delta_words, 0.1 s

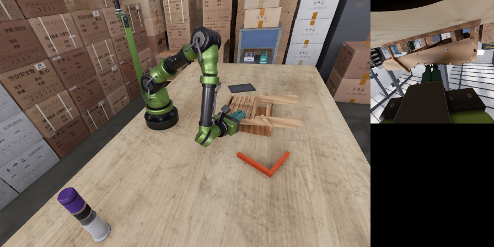R 193 421 596, 75 7 66, -66 -2 75, 6. Camera 504, -6 60 80, 100 10 0

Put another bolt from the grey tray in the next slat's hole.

R open 14
